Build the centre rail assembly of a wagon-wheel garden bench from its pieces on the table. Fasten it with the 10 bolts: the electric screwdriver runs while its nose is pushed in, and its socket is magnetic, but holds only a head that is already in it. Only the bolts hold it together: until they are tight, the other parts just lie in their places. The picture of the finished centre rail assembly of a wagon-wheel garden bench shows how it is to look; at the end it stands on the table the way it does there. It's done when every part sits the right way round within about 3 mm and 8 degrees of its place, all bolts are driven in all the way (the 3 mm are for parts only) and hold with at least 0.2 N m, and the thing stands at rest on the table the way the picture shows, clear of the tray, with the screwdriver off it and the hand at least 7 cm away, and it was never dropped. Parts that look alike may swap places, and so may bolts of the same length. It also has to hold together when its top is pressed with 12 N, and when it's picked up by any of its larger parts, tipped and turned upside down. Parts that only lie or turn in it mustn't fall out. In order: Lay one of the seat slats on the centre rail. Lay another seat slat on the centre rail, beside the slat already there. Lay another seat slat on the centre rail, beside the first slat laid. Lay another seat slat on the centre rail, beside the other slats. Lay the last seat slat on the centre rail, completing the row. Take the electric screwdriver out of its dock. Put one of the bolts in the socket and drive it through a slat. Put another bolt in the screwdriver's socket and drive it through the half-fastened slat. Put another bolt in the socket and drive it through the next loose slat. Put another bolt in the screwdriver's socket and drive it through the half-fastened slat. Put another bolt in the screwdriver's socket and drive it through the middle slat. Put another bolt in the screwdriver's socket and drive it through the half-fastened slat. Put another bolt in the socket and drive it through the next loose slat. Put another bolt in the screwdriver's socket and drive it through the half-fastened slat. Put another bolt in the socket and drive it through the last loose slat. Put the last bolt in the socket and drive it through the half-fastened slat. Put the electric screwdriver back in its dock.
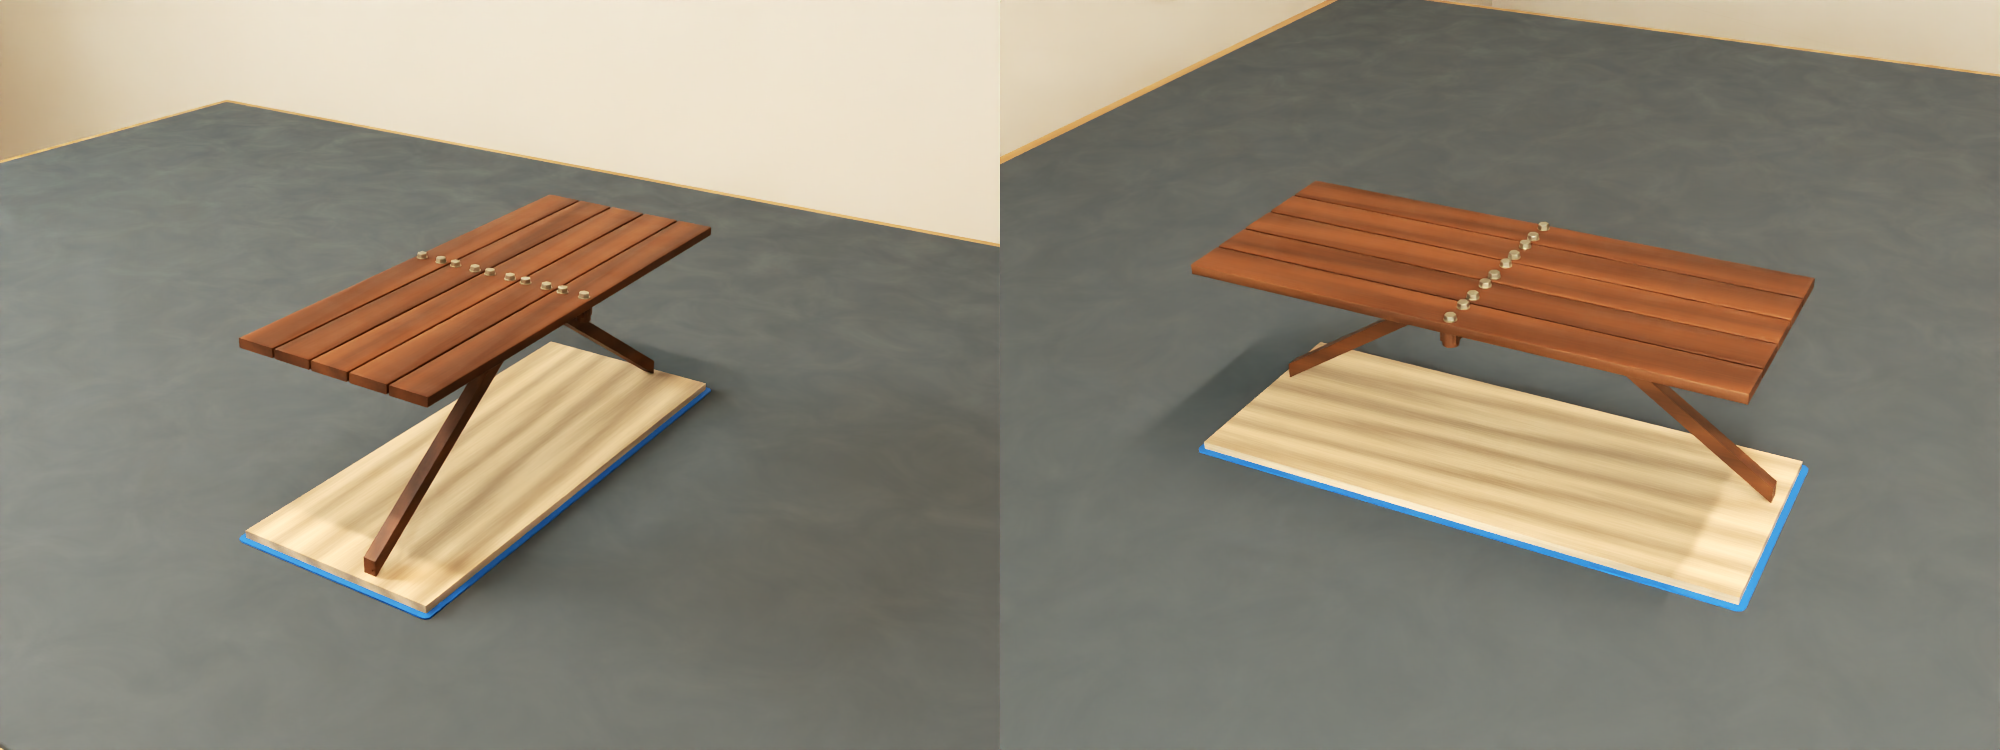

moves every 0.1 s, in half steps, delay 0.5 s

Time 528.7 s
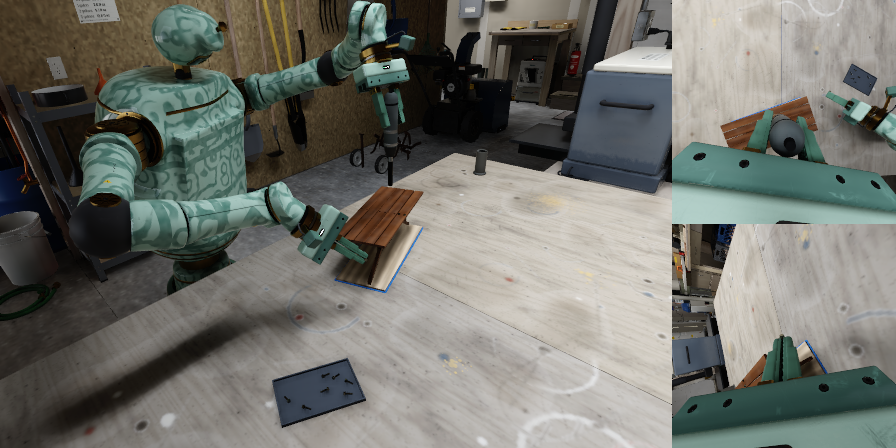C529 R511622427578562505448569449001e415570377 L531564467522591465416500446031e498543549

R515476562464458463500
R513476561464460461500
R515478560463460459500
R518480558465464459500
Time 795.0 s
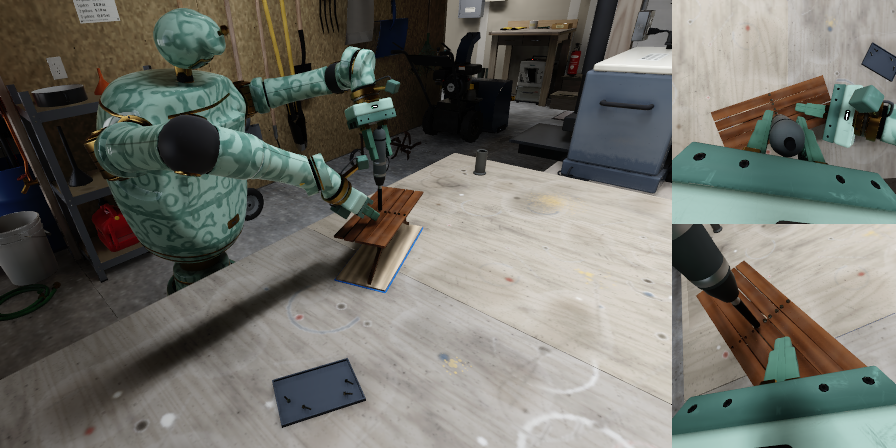C529 R520620467561569538553499415000e444548399 L526587479523591465416500446031e502553568

L500508500
hold
hold
hold
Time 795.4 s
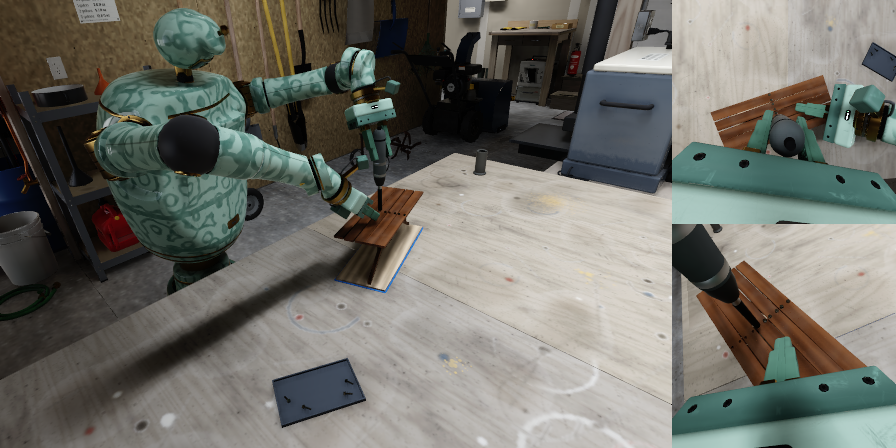C529 R520620467561569538553499415000e444548399 L525587479523591465416501446031e502553568

hold
hold
L498508500
hold
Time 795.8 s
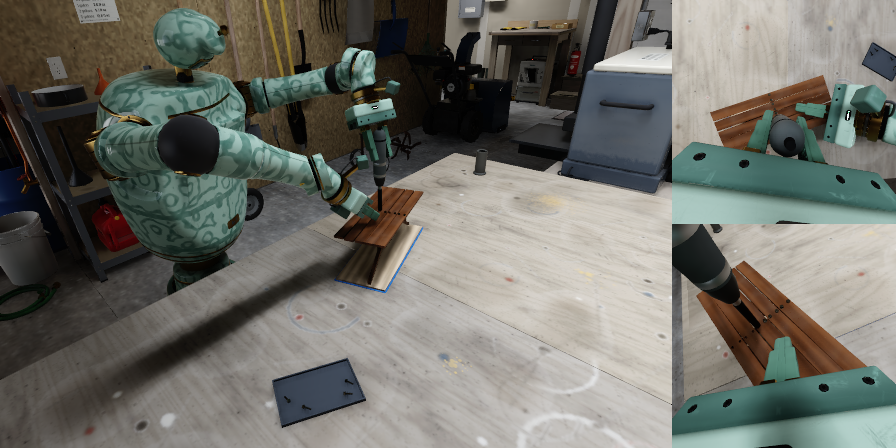C529 R520620467562569538553499415000e444548399 L526587479523591465416500446031e502553568

hold
hold
hold
hold
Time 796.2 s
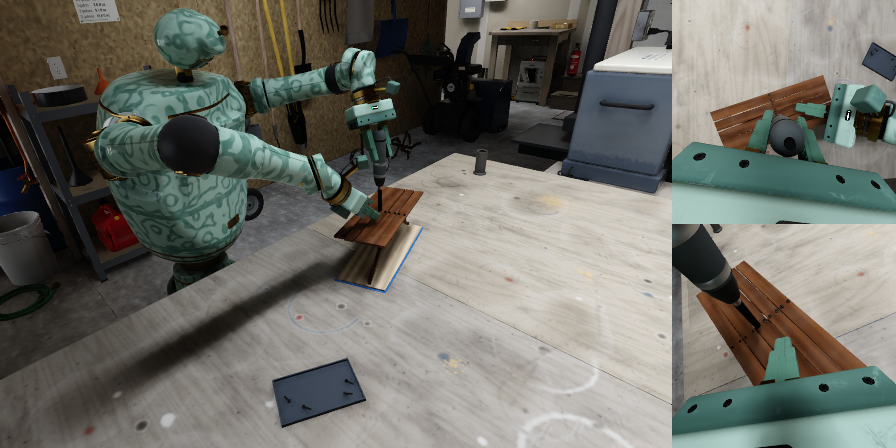C529 R520620467562569538553499415000e444548399 L526587479523591465416500446031e502553568

L500508500
hold
hold
hold
